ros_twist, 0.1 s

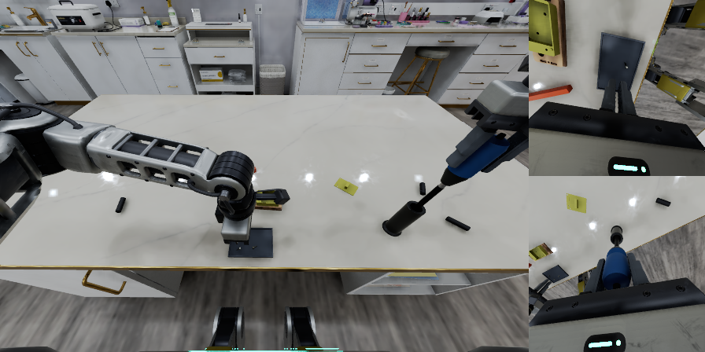R 342 -360 1020, 0 0 -100, -26 -97 0, 37. L 302 49 819, 0 0 -100, -100 5 0, 7. Base. Head 0 48. Camera 119 0 1230, 67 0 -74, 0 -100 0

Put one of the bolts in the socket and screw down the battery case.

right_twist: {linear: {x: 0.039, y: 0.111, z: 0.105}, angular: {x: 0.01, y: 0.00, z: -0.40}}
right_gripper: {position: 0.027}
left_twist: {linear: {x: 0.008, y: 0.008, z: -0.009}, angular: {x: 0.00, y: 0.00, z: -0.68}}
left_gripper: {position: 0.008}
cmd_vel: {linear: {x: 0.000, y: 0.000}, angular: {z: 0.00}}
head: {pan: 0.00, tilt: 0.00}
